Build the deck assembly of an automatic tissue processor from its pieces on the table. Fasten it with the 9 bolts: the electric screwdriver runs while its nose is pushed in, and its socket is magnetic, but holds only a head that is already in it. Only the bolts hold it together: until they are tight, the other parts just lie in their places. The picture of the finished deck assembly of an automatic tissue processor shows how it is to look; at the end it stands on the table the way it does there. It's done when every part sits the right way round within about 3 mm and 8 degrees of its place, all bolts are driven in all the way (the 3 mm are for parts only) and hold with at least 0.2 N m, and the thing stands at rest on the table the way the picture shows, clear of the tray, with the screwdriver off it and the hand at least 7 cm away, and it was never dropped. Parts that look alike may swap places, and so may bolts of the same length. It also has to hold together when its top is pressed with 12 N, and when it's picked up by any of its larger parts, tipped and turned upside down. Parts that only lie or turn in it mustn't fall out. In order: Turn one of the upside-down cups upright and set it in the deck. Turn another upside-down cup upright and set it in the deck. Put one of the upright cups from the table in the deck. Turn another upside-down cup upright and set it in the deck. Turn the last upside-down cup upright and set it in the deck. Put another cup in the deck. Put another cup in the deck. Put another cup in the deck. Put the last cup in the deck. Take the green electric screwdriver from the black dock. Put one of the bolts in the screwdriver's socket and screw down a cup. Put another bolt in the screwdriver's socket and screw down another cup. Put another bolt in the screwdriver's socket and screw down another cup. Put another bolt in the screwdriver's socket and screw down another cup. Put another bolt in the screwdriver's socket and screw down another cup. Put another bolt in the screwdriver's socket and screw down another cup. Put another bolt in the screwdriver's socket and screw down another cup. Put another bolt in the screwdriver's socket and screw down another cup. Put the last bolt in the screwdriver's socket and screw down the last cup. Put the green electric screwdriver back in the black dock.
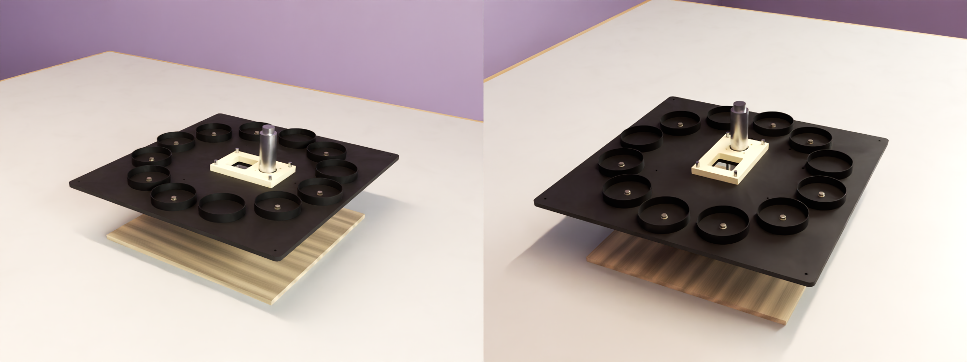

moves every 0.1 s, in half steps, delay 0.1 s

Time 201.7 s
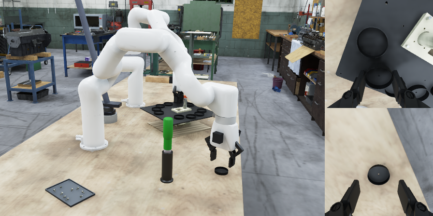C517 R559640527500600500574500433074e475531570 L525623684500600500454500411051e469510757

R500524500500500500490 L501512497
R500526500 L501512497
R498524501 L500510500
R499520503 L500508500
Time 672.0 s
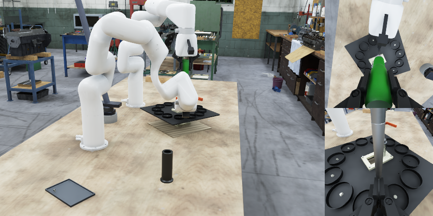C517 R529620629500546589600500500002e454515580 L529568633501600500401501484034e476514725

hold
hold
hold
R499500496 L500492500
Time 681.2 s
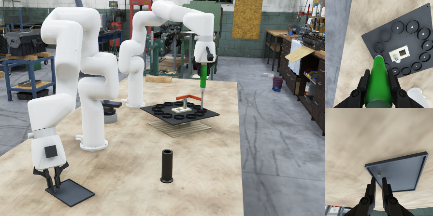C517 R412643487522591466584500554012e422512567 L554578652501600500401501484034e480514729

hold
L500500500
L500500500
L500502500
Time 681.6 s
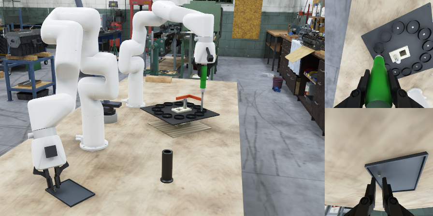C517 R412643487522591466584500554012e422512567 L554579652501600500401501484034e480514729

hold
L500500500
L500500500
L498502501
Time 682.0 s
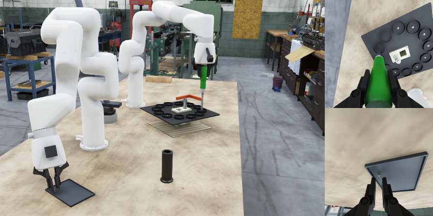C517 R412643487522591466584500554012e422512567 L554580652501600500401501484034e480514729

hold
L500502500
L500502500
hold
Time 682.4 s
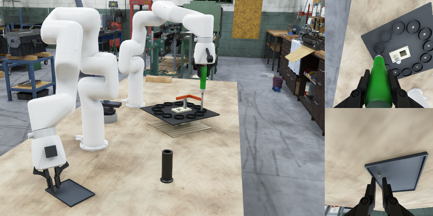C517 R412643487522591466584500554012e422512567 L554580652501600500401501484034e480514729

hold
hold
hold
L500500500
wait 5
Le506500506
hold
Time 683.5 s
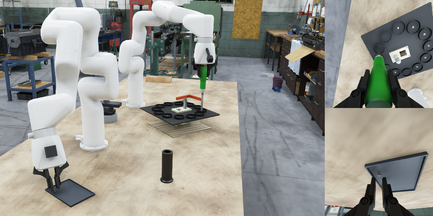C517 R412643487522591466584500554012e422512567 L554580652501600500401501484034e480514730

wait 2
L500504500
L500506500
L501508502
L499510503
L499510503
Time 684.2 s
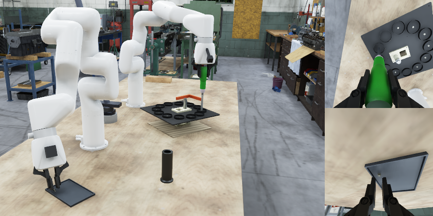C517 R412643487522591466584500554012e422512567 L554580652501600500401501484034e480514730

L499510503
hold
hold
hold
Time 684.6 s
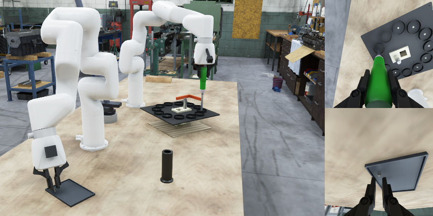C517 R412643487522591466584500554012e422512567 L554581653501600500401501484034e480514730

hold
hold
hold
hold
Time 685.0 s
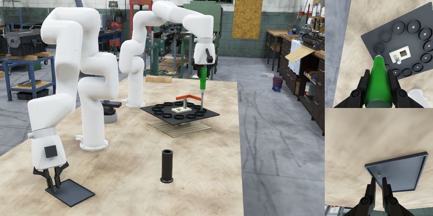C517 R412643487522591466584500554012e422512567 L554581653501600500401501484034e480514730

L499510503
hold
hold
L499510503
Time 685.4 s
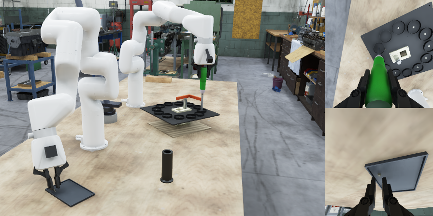C517 R412643487522591466584500554012e422512567 L553581653501600500401501484034e480514730

hold
hold
L499510503
hold
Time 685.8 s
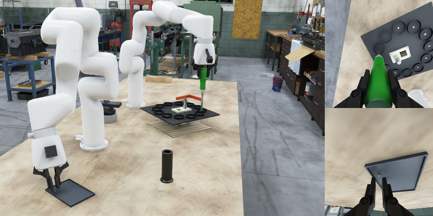C517 R412643487522591466584500554012e422512567 L553581653501600500401501484034e480514730

L498512501
hold
hold
R500502500 L499510503
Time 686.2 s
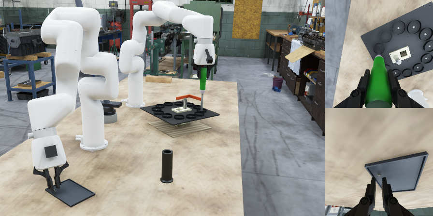C517 R412643487522591466584500554012e422512567 L553581653501600500401501484034e480514730

R502504499
R504506499
R504504499 L499512503
R505504503
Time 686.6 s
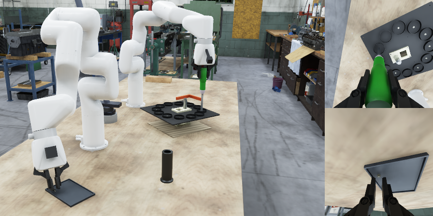C517 R412644487522591466584500554012e422512566 L553581653501600500401501484034e480514730

R508504504
R508504506
R503506503
R501506502
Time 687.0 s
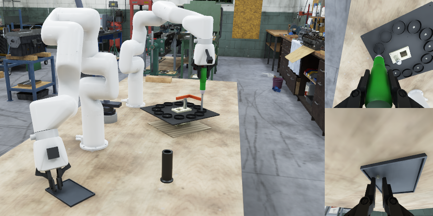C517 R414645487522591466584500554012e422512566 L553582653501600500401501484034e480514730

R500508500 L499512503
R499506498
R500500500
hold
